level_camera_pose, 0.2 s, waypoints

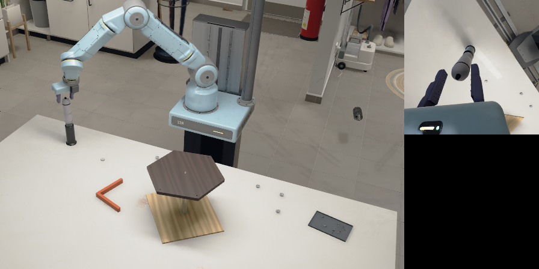R -515 1034 1794, -18 96 22, 78 0 63, 48. Base. Camera 1266, 3 56 83, 100 -6 0
R371758698482596522578500563048 B500500500

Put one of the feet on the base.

R372756697483596522578500563028
